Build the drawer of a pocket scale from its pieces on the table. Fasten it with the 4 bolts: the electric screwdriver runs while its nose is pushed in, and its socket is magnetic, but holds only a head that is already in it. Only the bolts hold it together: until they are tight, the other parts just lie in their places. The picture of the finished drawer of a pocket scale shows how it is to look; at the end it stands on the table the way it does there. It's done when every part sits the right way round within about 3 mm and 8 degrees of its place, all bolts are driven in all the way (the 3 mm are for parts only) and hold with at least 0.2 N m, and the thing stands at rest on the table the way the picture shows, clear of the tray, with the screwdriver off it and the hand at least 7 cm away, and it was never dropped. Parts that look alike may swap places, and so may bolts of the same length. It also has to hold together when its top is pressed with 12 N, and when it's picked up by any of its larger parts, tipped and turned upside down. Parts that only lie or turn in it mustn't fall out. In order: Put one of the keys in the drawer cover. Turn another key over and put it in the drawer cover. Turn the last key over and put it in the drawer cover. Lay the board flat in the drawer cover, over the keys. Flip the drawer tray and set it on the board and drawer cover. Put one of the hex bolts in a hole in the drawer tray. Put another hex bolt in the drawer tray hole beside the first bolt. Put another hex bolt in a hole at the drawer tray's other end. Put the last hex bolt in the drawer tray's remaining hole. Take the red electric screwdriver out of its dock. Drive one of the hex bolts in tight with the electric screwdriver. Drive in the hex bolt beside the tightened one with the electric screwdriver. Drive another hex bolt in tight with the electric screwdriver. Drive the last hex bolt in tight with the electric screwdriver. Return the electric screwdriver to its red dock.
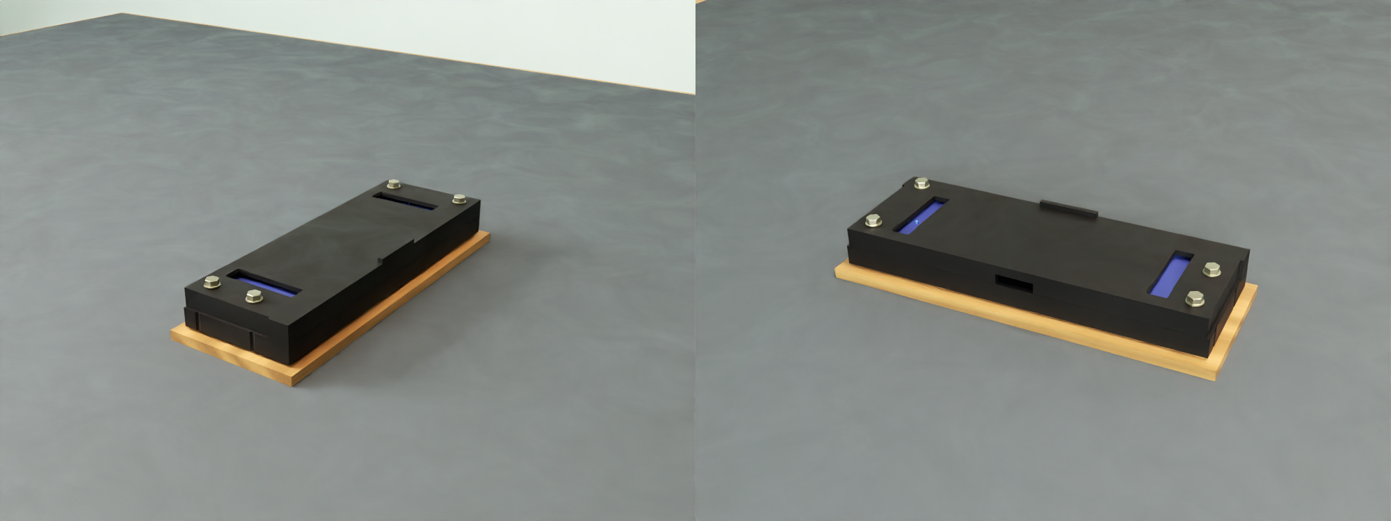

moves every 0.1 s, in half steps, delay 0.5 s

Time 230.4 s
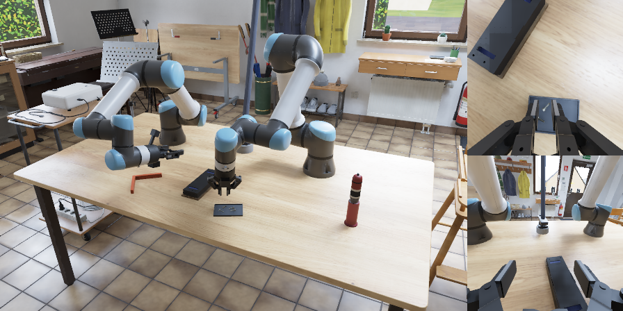C526 R439664590559529575580494440085 L489691548492593537599504513020

R546550514469492523500 L502510495
R545552517468492521500 L499504498500500500500
R541546517472494519500 L500500500
R534540513477496517500
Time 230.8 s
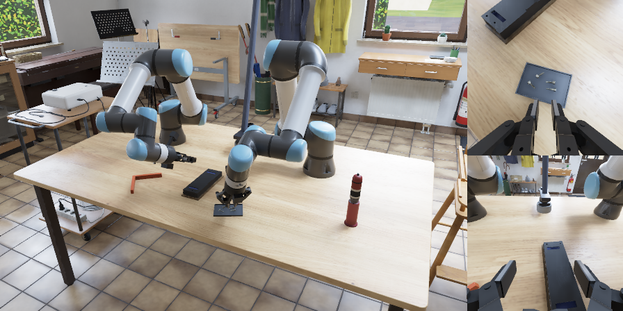C526 R450675593547554570585495447085 L495694533486588544596501529020

R523530508483496511500
R514520504489498506500
R505512502
hold
